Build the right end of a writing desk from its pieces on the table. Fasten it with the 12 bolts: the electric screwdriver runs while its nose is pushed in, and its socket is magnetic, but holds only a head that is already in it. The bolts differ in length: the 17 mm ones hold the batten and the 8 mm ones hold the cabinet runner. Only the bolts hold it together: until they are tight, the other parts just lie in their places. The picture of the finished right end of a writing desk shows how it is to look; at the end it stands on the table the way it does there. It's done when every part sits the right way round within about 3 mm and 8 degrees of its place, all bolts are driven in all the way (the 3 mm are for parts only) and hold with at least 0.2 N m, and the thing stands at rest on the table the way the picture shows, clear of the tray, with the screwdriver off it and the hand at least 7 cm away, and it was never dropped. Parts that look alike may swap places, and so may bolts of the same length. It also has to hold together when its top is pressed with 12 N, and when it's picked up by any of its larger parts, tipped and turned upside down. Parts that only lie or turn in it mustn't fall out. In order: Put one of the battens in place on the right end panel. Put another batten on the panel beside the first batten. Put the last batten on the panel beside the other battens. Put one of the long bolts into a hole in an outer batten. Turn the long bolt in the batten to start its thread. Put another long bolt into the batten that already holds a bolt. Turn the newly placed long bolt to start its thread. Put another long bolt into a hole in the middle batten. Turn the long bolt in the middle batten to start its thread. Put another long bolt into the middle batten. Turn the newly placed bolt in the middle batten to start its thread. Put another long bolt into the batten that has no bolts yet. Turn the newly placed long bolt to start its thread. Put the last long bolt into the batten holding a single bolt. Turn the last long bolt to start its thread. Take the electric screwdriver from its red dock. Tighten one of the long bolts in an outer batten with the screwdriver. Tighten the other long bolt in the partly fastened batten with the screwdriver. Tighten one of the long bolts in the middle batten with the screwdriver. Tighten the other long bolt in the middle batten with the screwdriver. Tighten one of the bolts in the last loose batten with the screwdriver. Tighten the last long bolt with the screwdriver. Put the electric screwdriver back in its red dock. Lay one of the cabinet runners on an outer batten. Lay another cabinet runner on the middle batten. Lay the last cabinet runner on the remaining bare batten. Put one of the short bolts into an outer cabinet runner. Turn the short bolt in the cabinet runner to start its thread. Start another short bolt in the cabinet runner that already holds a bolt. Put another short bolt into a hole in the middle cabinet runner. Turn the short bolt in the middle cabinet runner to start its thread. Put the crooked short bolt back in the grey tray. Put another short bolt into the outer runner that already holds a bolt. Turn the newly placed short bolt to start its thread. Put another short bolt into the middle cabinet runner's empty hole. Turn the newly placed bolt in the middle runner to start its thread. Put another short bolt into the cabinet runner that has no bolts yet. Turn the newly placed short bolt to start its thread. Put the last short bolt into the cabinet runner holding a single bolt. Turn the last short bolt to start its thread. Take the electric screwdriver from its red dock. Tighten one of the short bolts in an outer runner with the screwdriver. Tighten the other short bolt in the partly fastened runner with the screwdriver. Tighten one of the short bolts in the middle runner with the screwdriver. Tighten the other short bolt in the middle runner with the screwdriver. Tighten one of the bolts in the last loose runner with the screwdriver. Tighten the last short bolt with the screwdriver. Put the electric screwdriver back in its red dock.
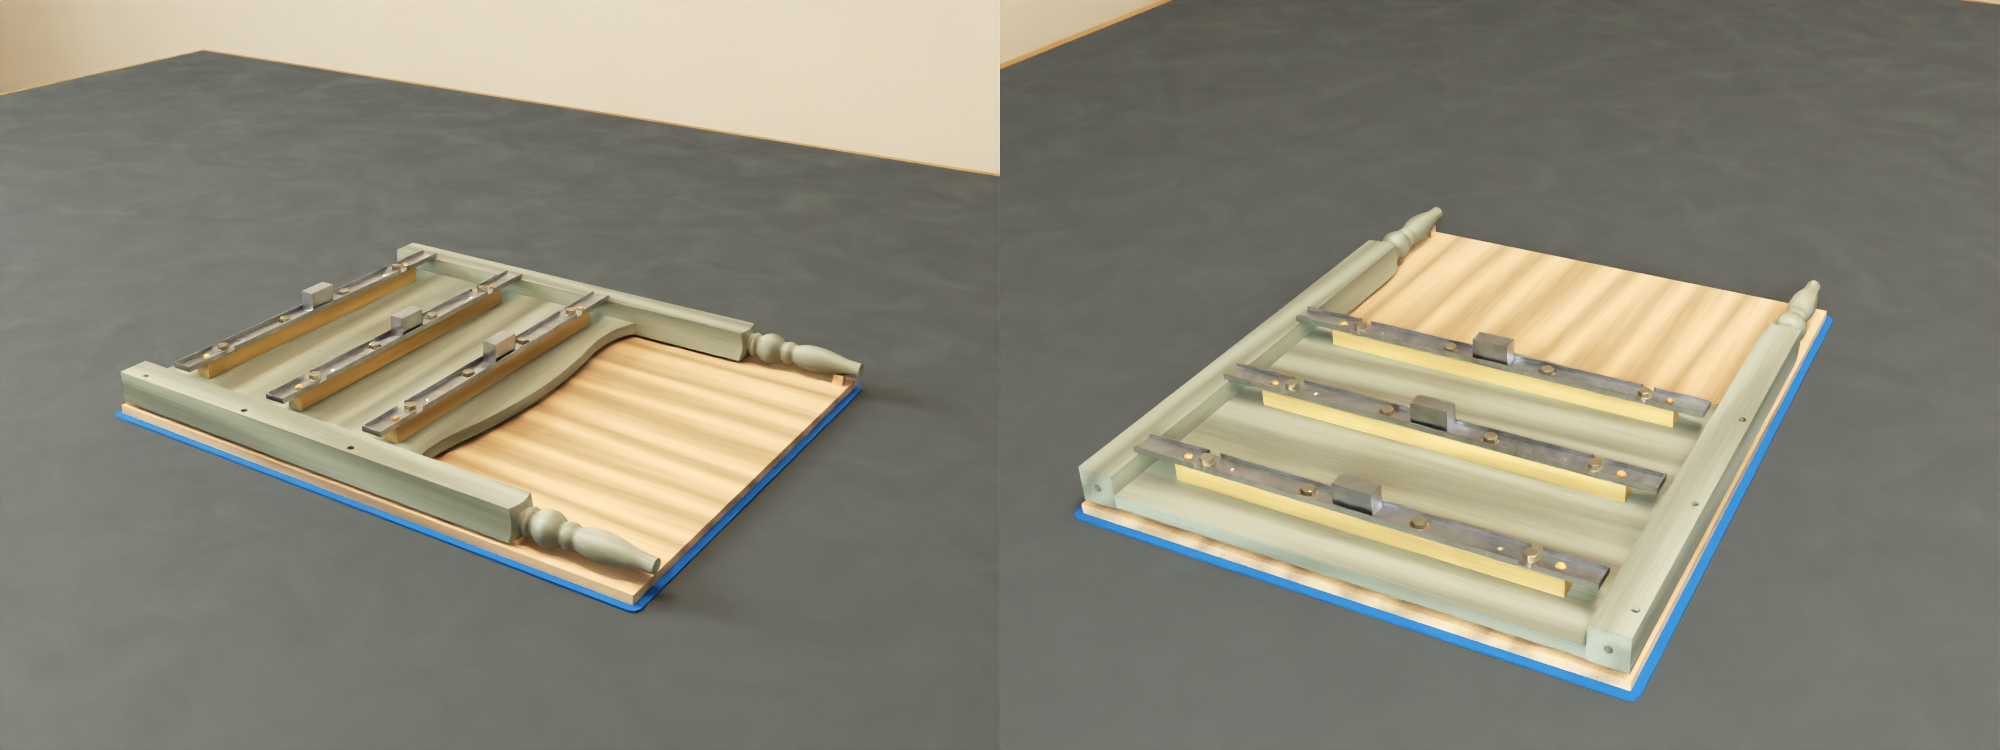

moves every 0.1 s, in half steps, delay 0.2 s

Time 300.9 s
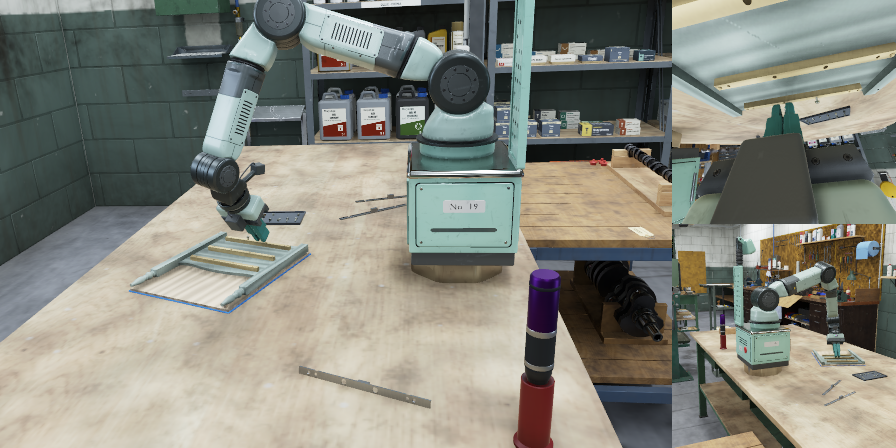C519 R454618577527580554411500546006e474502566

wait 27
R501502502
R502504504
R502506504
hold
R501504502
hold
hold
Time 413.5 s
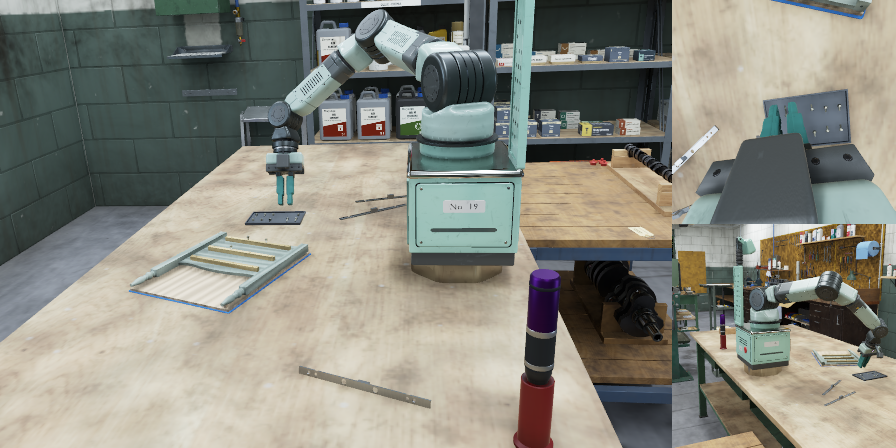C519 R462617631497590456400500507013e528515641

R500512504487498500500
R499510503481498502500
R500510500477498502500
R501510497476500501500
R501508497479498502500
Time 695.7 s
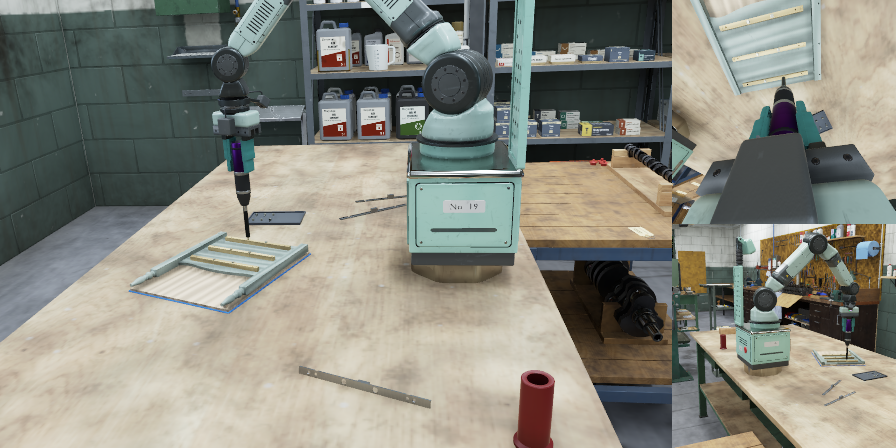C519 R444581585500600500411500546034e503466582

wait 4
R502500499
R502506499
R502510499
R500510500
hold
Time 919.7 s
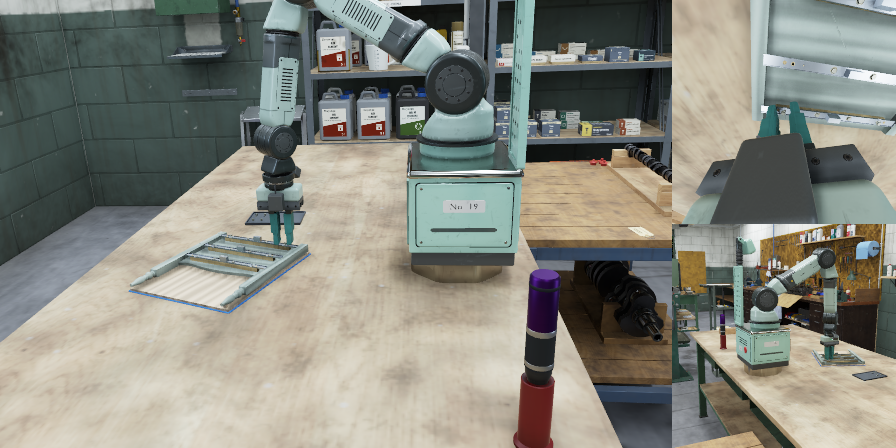C519 R466621573500600500400500500019e486484581

R498502501500436500500
R500502500500454500500
R500500500500474500500
R500500500500488500500
hold
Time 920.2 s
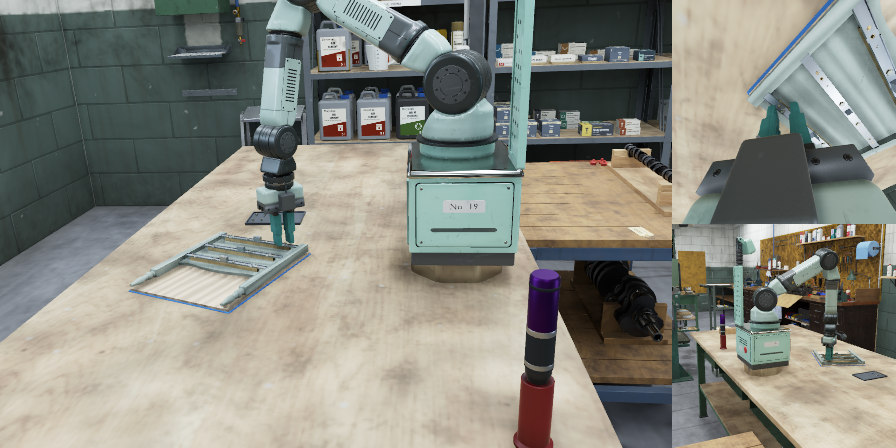C519 R466622573500600500416500446019e487485586

R500500500
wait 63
R501500502
hold
hold
hold
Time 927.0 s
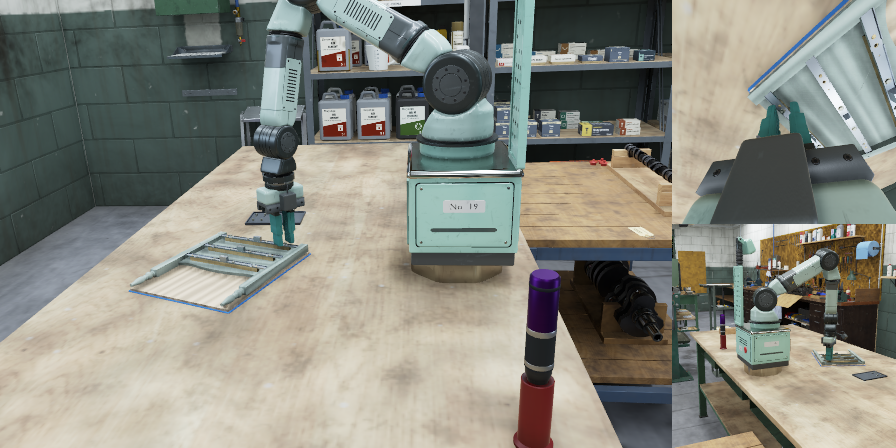C519 R466622573500600500417500444019e487485586

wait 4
R500500500500500500497
hold
hold
R500500500500500500497
hold
R500500500500500500497
hold
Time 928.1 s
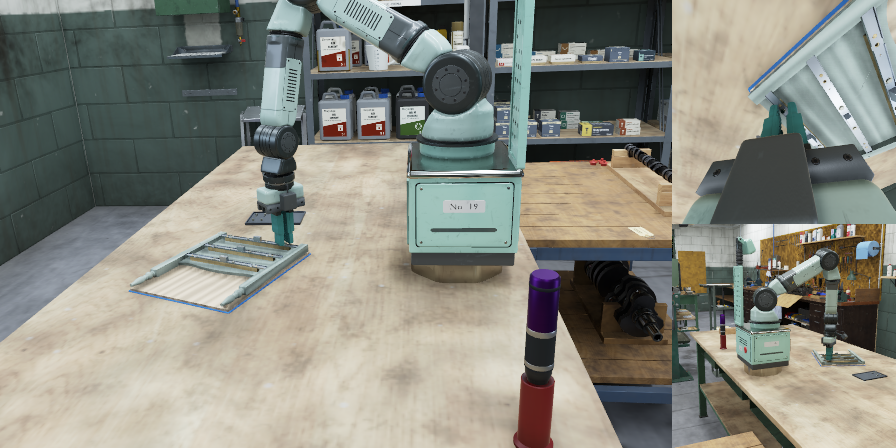C519 R466622573500600500417500444013e487485586

R500500500500500500497
hold
hold
hold
hold
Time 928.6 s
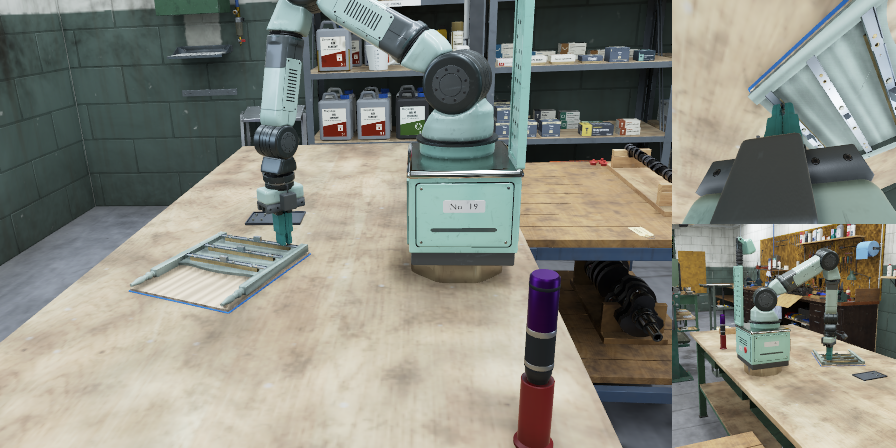C519 R466622573500600500417500444005e487485586

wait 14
R500502500
hold
R500504500
R500502500500512500500
R500502500500528500500
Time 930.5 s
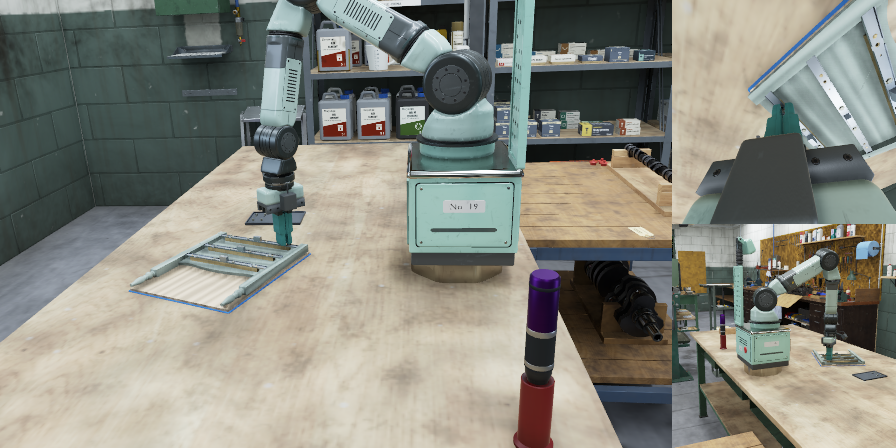C519 R466622573500600500417500444005e487485586

R500502500500550500500
R500502500500572500500
R500502500500586500500
R500502500500592500500
R500502500500596500500
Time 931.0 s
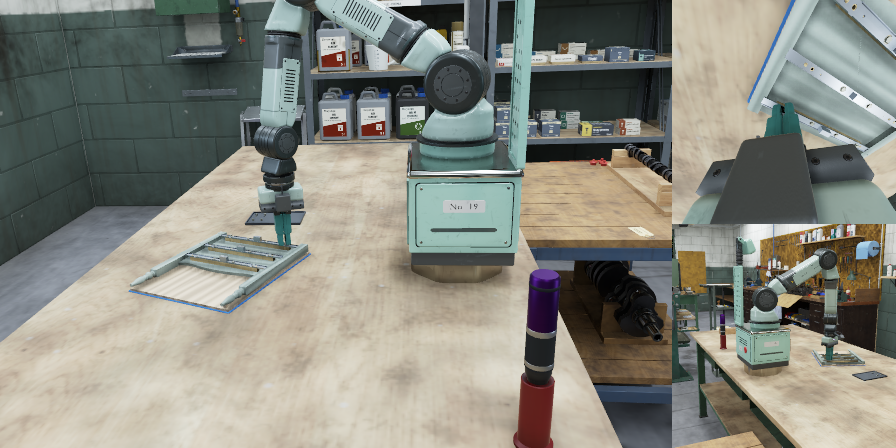C519 R466622573500600500400500493005e486484581

R500502500500598500500
R500502500500596500500
R498502501499596498500
R500502500499596498500
R500502500500596500500
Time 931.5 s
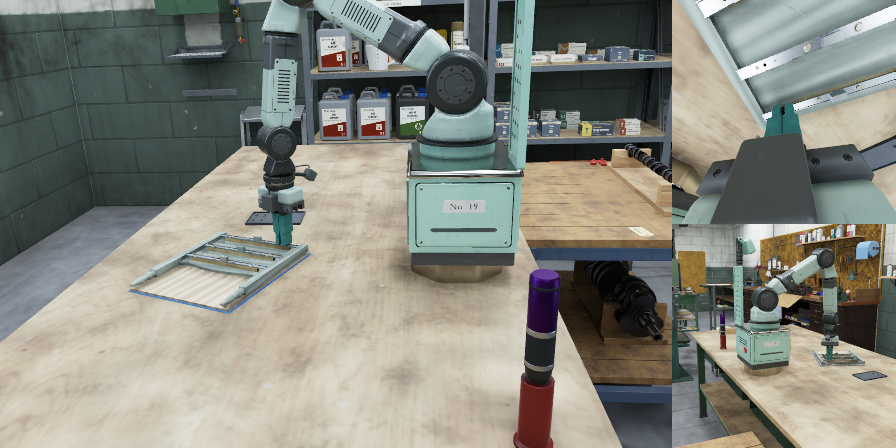C519 R466622573500600500432500573005e485484575

R500502500500596500500
R500502500500596500500
R500502500502594499500
R500504500500596500500
R500502500500594500500
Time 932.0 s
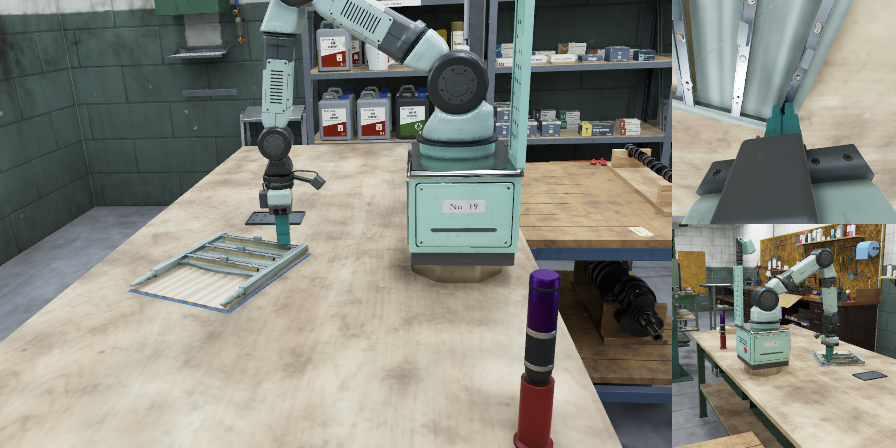C519 R466622573500600500515500599005e484484571

R500502500500596500500
R500502500500594500500
R500502500500594500500
R500502500500596500500
R500502500500596500500
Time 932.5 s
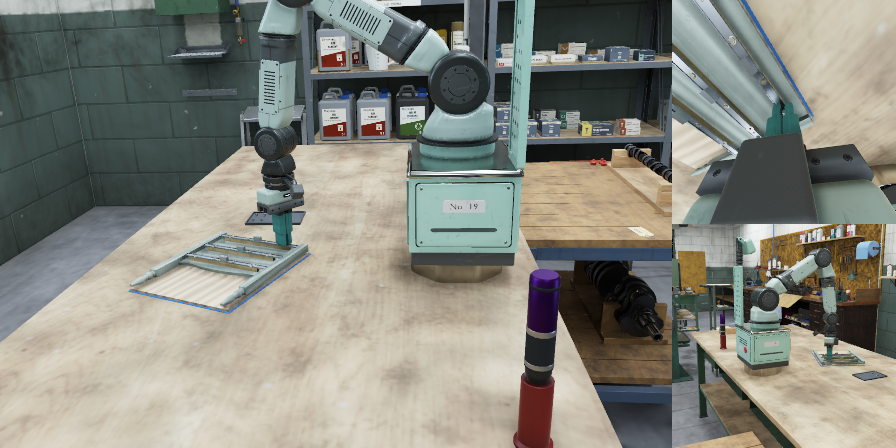C519 R466622573500600500590500543005e484484567

R502504499500594500500
R502502499500594500507
R502502499500594500500
R503504501499594498500
R504504500499594498500
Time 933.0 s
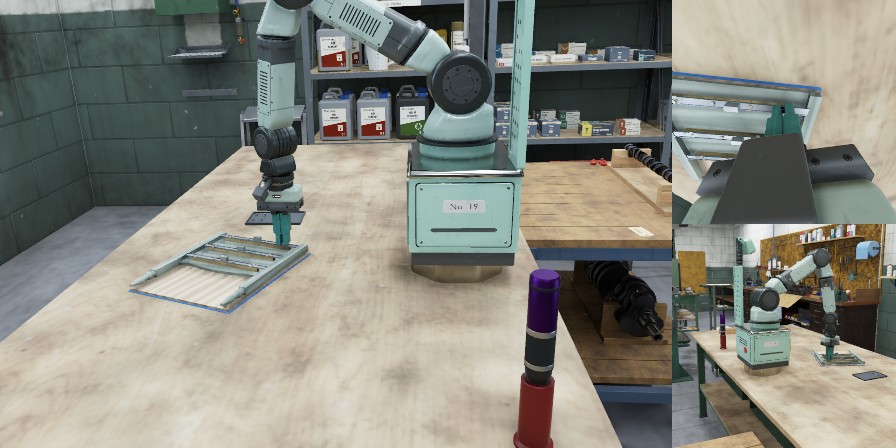C519 R465622573500600500594500466005e483484562

R504504498500592500500
R504502498500594500500
R504502498499596498500
R503502496499596498500
R501502497500594500500
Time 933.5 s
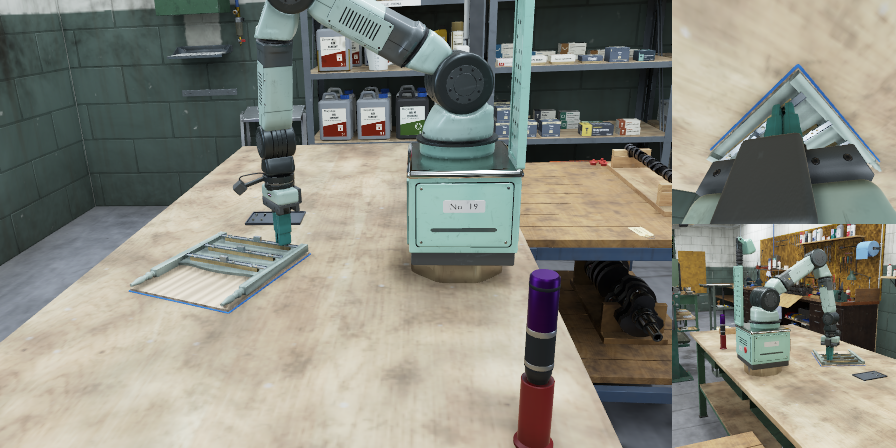C519 R466622574500600500532500405006e482486554

R501504497500592500500
R501504497500594500500
R501502497500590500500
R501502497499584498500
R501502497499566498500
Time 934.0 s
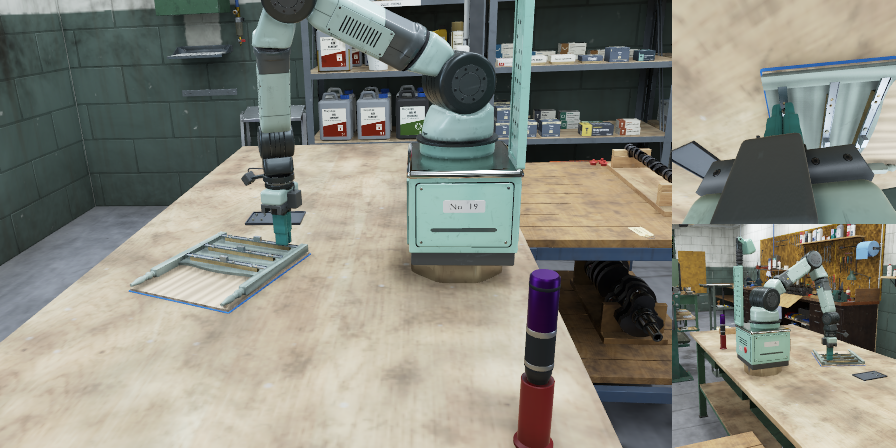C519 R466622574500600500442500419006e481489544

R501502497500544500500
R499502498500520500500
hold
hold
hold
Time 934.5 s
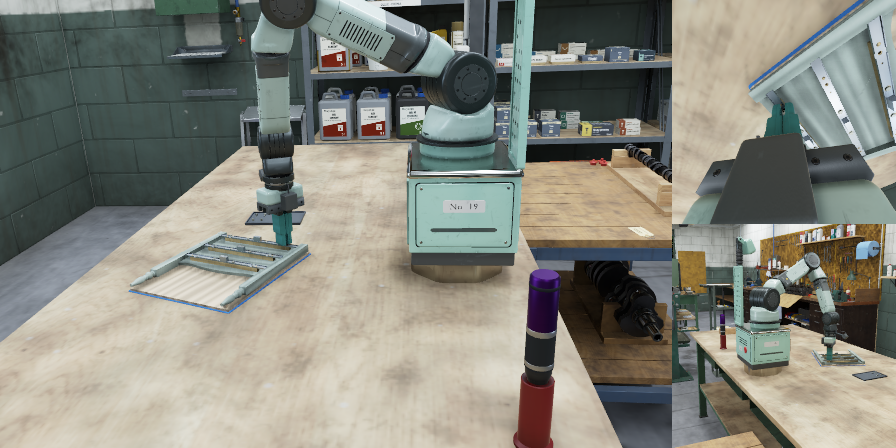C519 R466622573501600500421501438005e481490540

hold
hold
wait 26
R500500500500498500504
hold
hold
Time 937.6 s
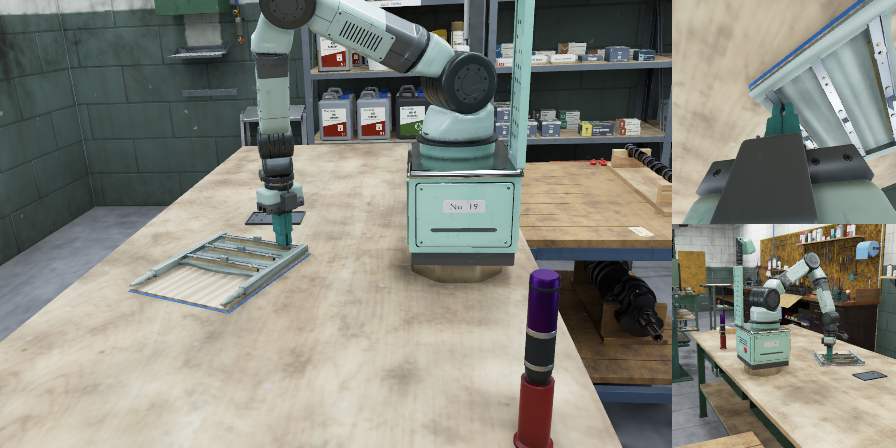C519 R466622573501600500422501438005e481490540

R500498500
hold
hold
R500496500
hold
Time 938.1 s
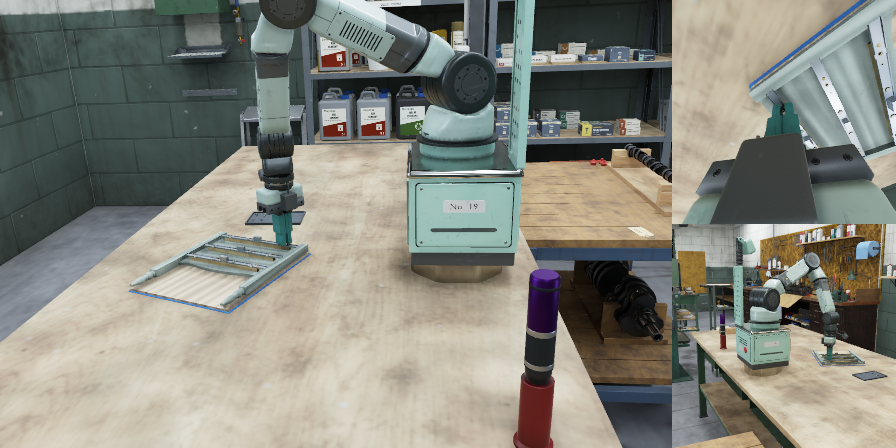C519 R466622573501600500422501437005e481490540

hold
hold
hold
hold
hold
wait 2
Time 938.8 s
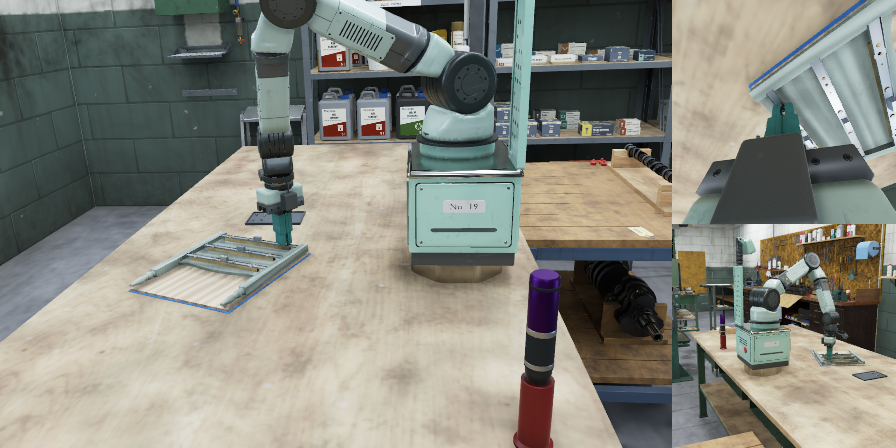C519 R466622573501600500422501437005e481490540

hold
R502502499
R500502500500502500514
R500502500500502500509
R500500500
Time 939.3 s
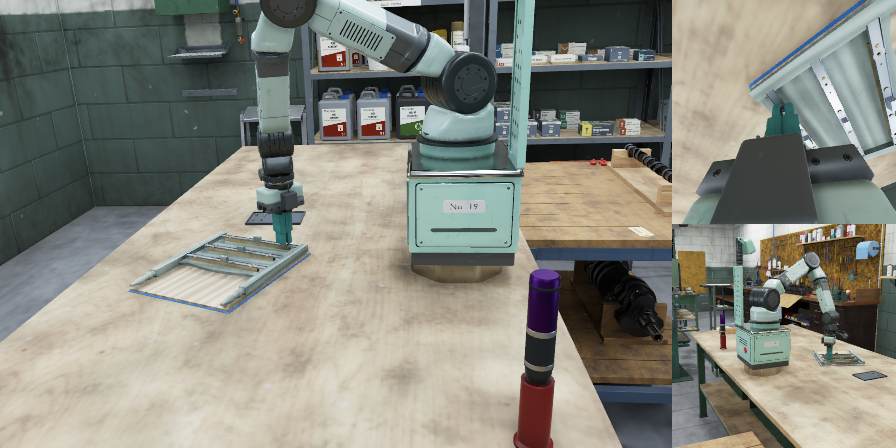C519 R466621573501600500422501438005e481490540

hold
hold
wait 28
R500496500
R500484500
R498474501498492501500
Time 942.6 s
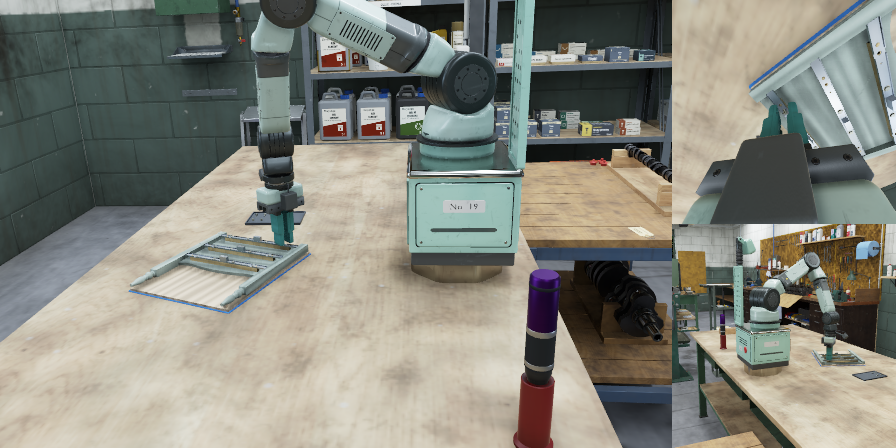C519 R466621573501600500422501438014e481490540

R498468505496478497500
R495468518496466495500
R489468532495454494500
R487472546494444492500
R484476554495438489500
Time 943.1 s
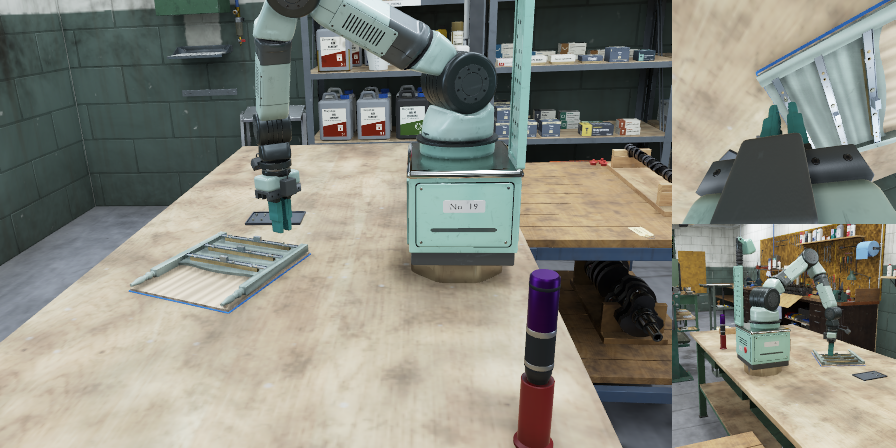C519 R464612578504600497443500418014e484485542

R483482562495438489500
R481486565497438488500
R481488567498438487503
R480492570498436487500
R480496568501440488500
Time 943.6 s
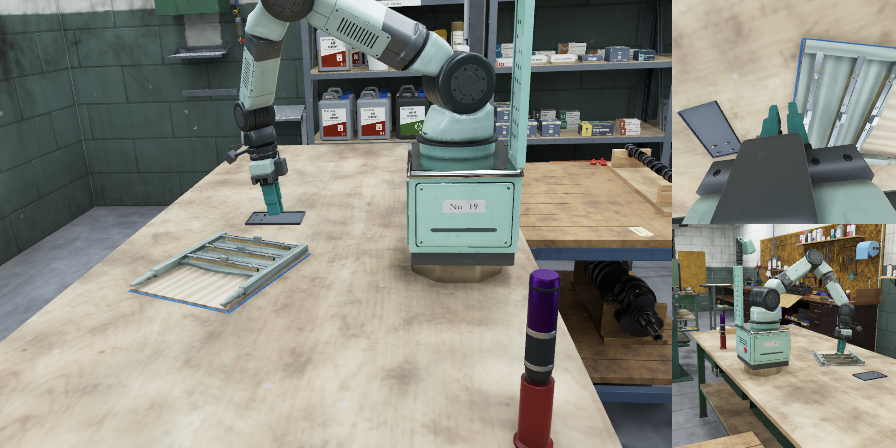C519 R460608593516599499493501400014e481488550

R478496569502438490496
R478498569504438489495
R481500567505438488500
R480504568506436490500
R477506567507438492500
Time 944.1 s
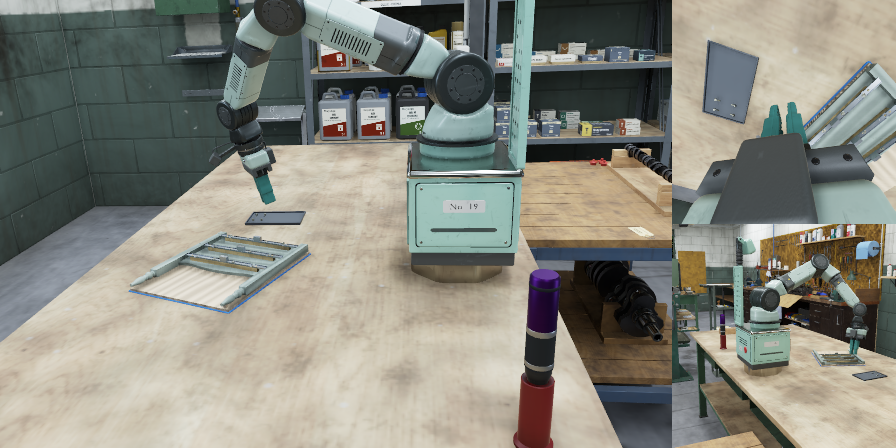C519 R453607614523596515554500416012e477495558

R477510567509440491500
R478512564510440493500
R482514555509444496500
R485516547509450496500
R488516539509456496500
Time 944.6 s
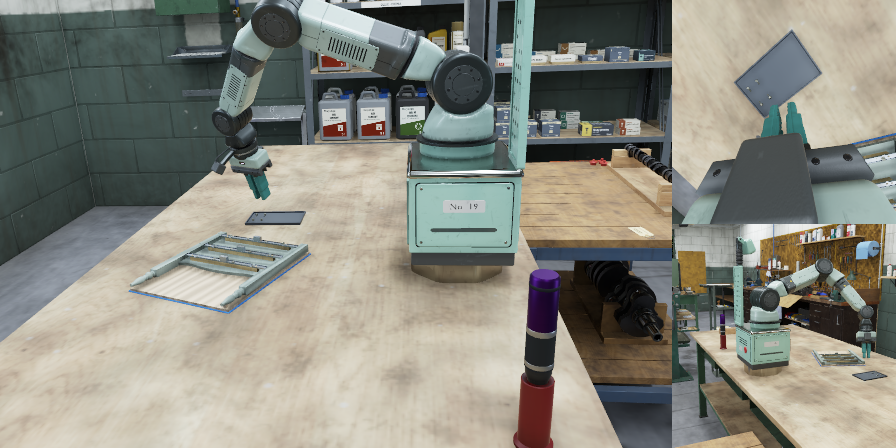C519 R448610629517593532588500453012e475499564

R490516529508462498500
R492516520504470500500
R495514513504476500500
R500512509504482500500
R500512504503486501500
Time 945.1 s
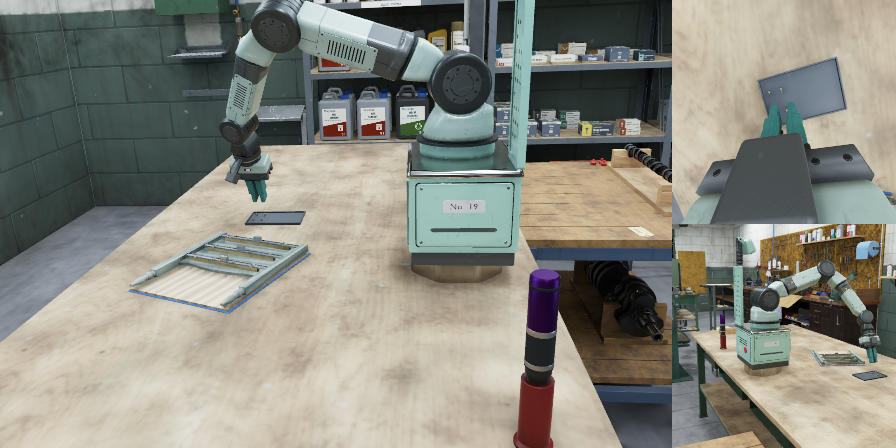C519 R445615637506590542599500486012e474502567

R498510505503492501500
R499508503502494499500
R498504501500494500500
R500502500
R500500500500500500500
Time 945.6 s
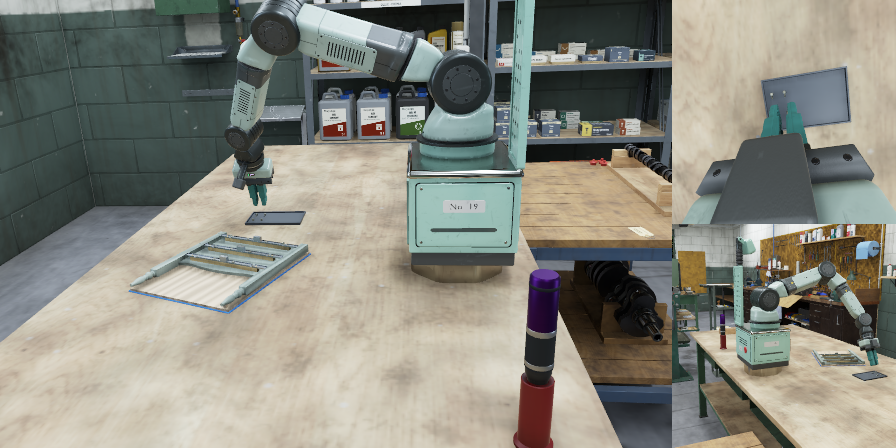C519 R445617637503590544600500493012e474503568

hold
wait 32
R500504500
R499512498504500500500
R498518496509500500500
R500520496511500499500
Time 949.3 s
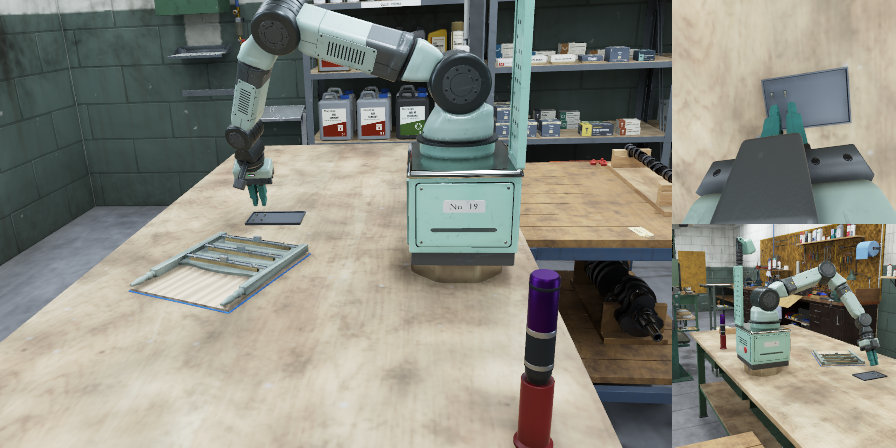C519 R445618637503589545600500493012e473504567

R502518499511500499500
R502516499511498499500
R500512500
R500512500504500498500
R501512502
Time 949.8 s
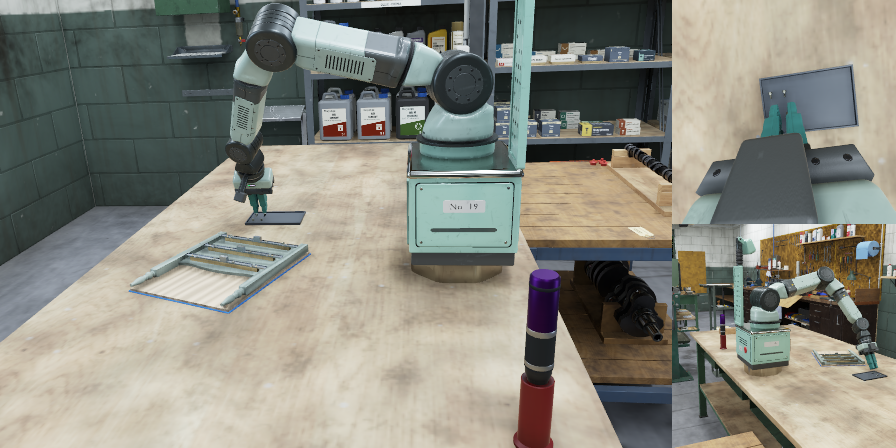C519 R445622637503585552600500494012e471511559

R502510499
R500506500
R500504500
hold
hold
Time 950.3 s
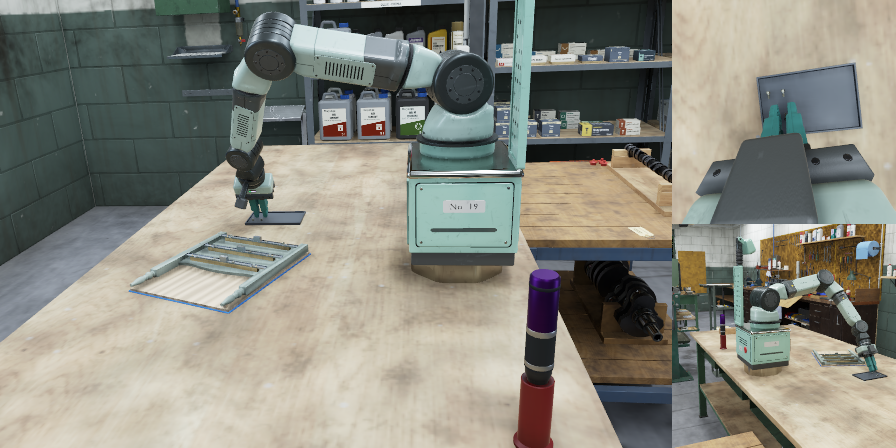C519 R445625637504585553600500494012e470514559

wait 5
R500502500
R499504498
R499506498
R500504500
R503504501
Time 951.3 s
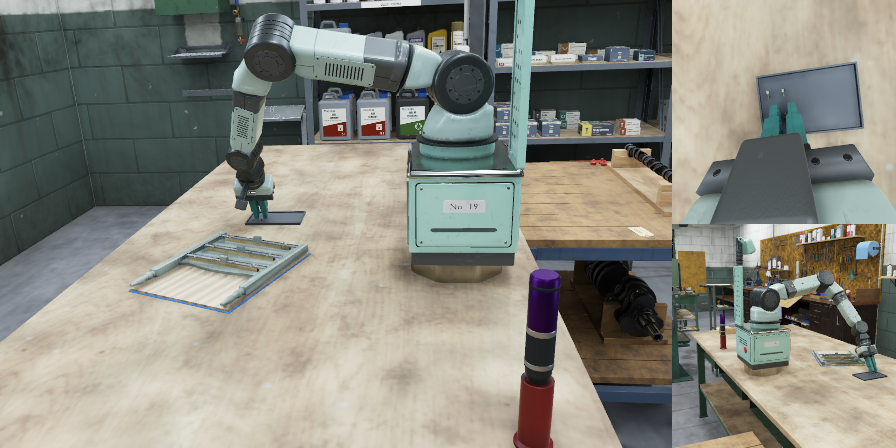C519 R445625637504585553600500494012e470515559

R502506499
R500506500
R498504501
R500504500
R500504500
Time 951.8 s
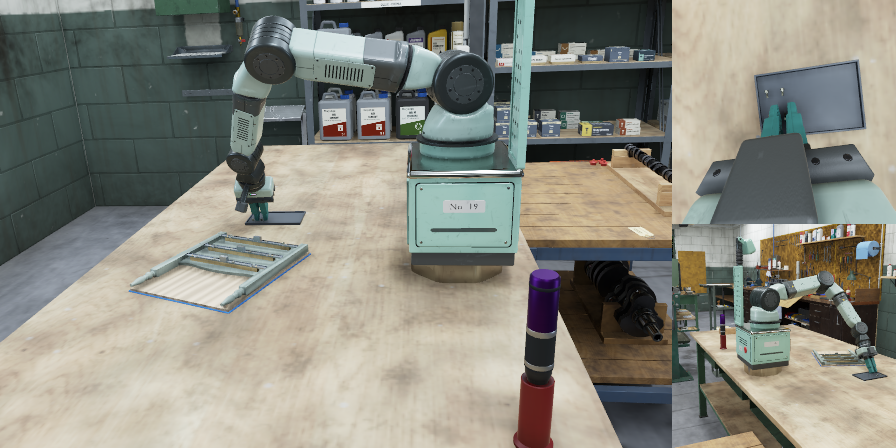C519 R445627637504585553600500494012e470516559

R500500500
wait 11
R500500500500500500496
hold
hold
R500500500500500500497
hold
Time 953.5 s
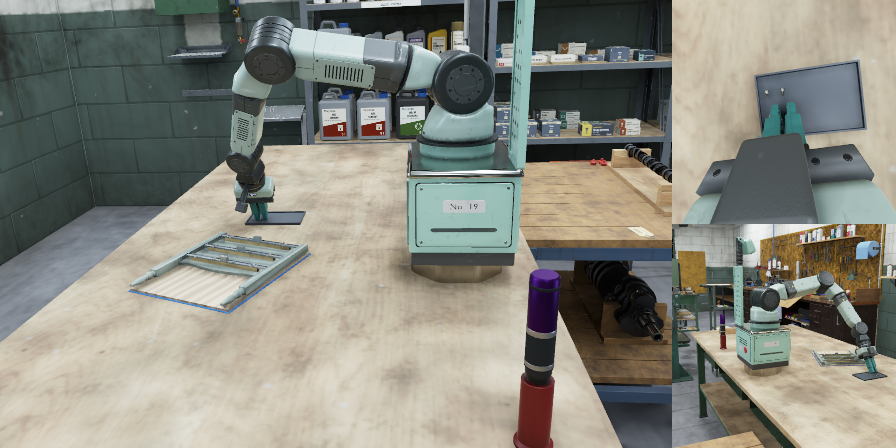C519 R445627637504585553600500494007e470516559

hold
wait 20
R500494500
R499484498
R500480500500490500500
R501480502500478500500
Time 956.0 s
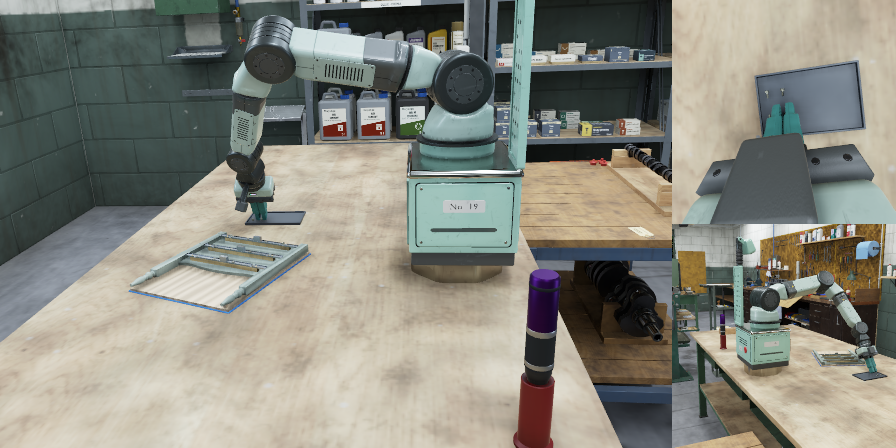C519 R445624637503585553600500495006e470514558

R502486504500472500500
R501496502500472500500
R501502502500476500500
R503506501500480500500
R503508501498486501500
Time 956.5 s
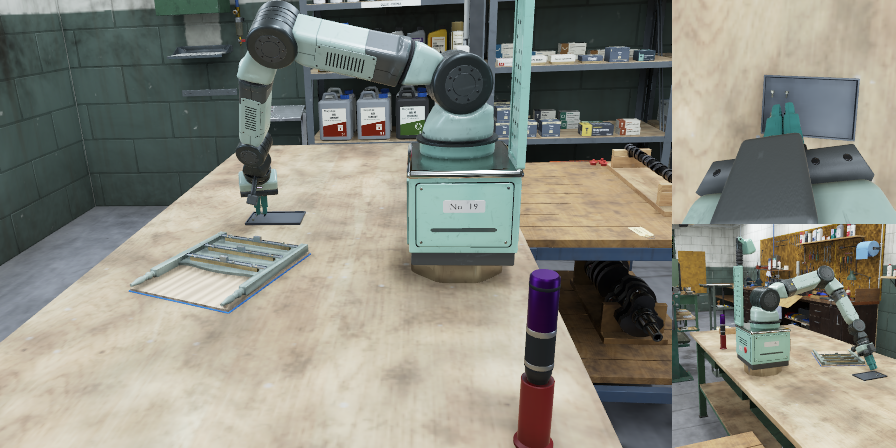C519 R446622637492585553599500516006e472508562

R501508502498488501500
R501508502500492500500
R502508499500494500500
R502508499500494500500
R500506500
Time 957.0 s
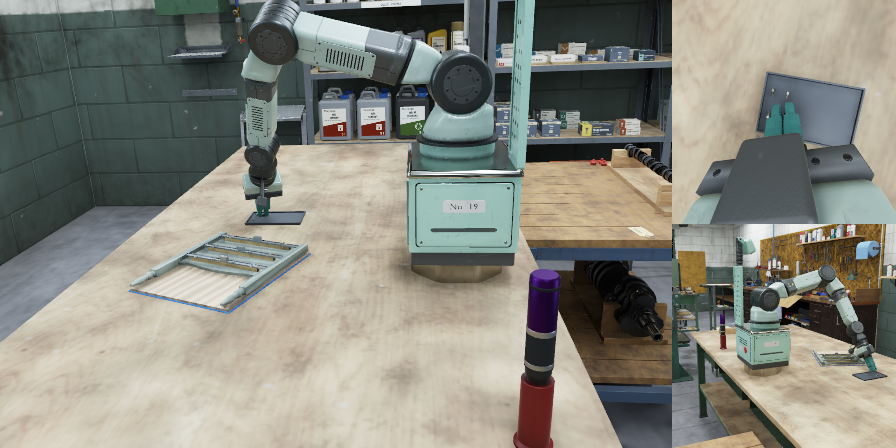C519 R446625637486585551597500526006e472507565

R500504500500498500500
hold
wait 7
R498502501
R498504501
R500504500
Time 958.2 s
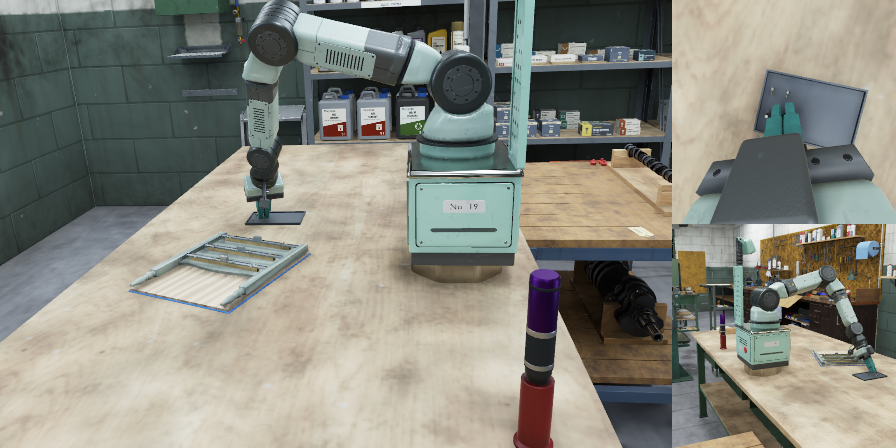C519 R446626637485585551596500528006e472508566

R500504500
R500504500
R500504500
R500504500
hold
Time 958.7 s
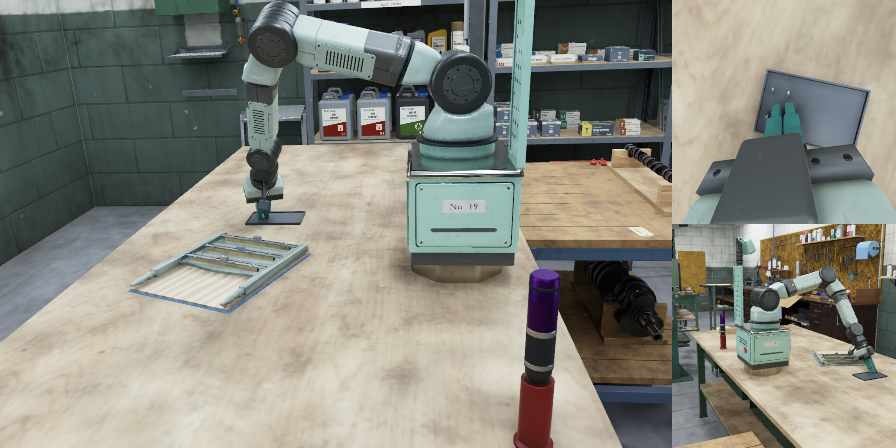C519 R446626637485585551596500528006e472509566

R500500500
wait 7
R500500500500500500505
hold
hold
hold
hold
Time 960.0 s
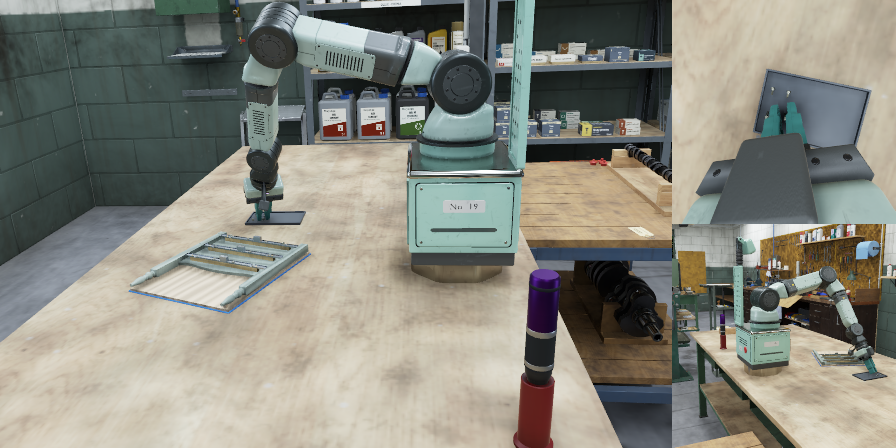C519 R446627638485585551596500528011e472509566

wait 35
R500494500
R500484500
R500470500500508500500
R498460501497522499500
R497456504495520498500
R497452508490508498500
R499462512490484498500
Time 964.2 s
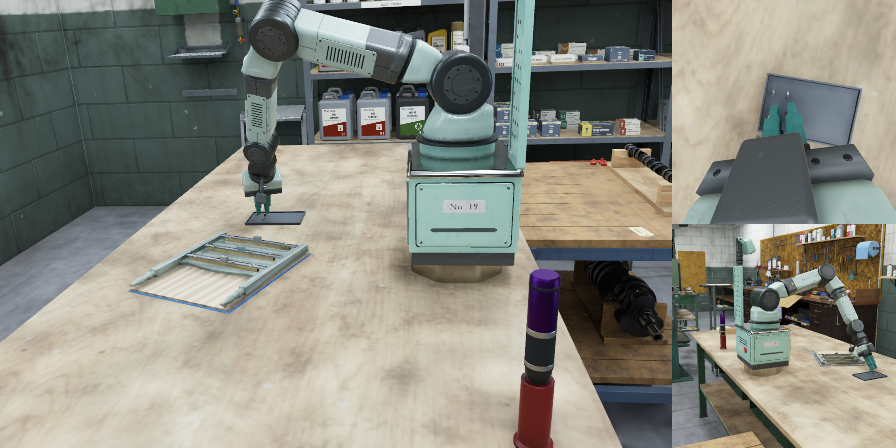C519 R445620638490586551598500519011e474503565

R501478511493458499500
R503492505497442499500
R502496504497436499500
R499500503497436499500
R500500504497436499500
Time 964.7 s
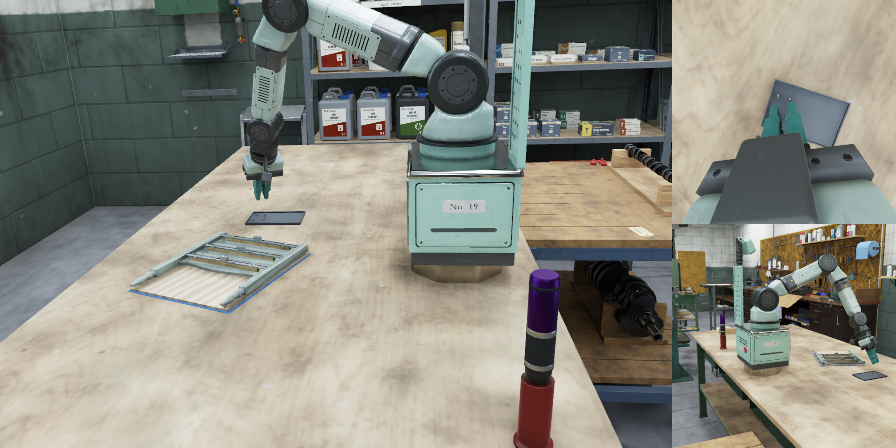C519 R446613640478589541588500547011e483490583

R501502502497436499500
R502502504499438498500
R501502502500436500500
R500504500497436499500
R501504502497440499500
